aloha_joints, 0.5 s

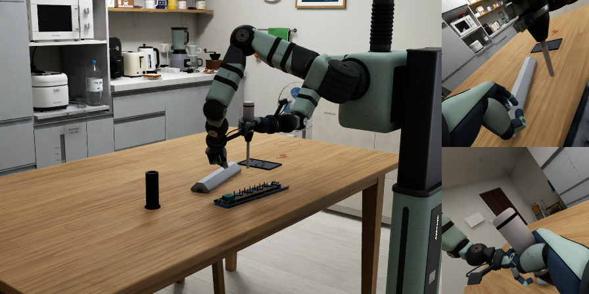R joints 93 2 35 97 -57 19 -4, 421 190 980, -33 94 0, 94 33 3, 0, tips 12 41 100, 18 42 103, 4 30 97, -10 37 99. L joints 117 12 -31 108 -60 7 -38, 452 256 841, -13 -28 -95, -91 42 0, 2, tips 15 -28 90, 15 -50 91, 5 -37 62, -9 -34 55. Torso joints 722. Base. Camera -711 1611 1326, 64 -74 -23, -75 -66 1
[2.035, 0.208, -0.549, 1.884, -1.054, 0.115, -0.671, 0.03, 0.015, -0.028, 0.090, 0.015, -0.050, 0.091, 0.005, -0.037, 0.062, -0.009, -0.034, 0.055, 1.626, 0.039, 0.607, 1.685, -0.989, 0.338, -0.071, 0.00, 0.012, 0.041, 0.100, 0.018, 0.042, 0.103, 0.004, 0.030, 0.097, -0.010, 0.037, 0.099, 0.722, 0.000, 0.000, 0.000]

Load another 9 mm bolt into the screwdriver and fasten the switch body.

[2.034, 0.212, -0.550, 1.884, -1.056, 0.114, -0.675, 0.03, 0.015, -0.028, 0.090, 0.015, -0.050, 0.091, 0.005, -0.037, 0.062, -0.009, -0.034, 0.055, 1.633, 0.036, 0.608, 1.689, -0.982, 0.343, -0.070, 0.00, 0.022, 0.064, 0.086, 0.016, 0.020, 0.087, 0.004, 0.028, 0.096, -0.009, 0.035, 0.098, 0.722, 0.059, -0.142, -0.002]
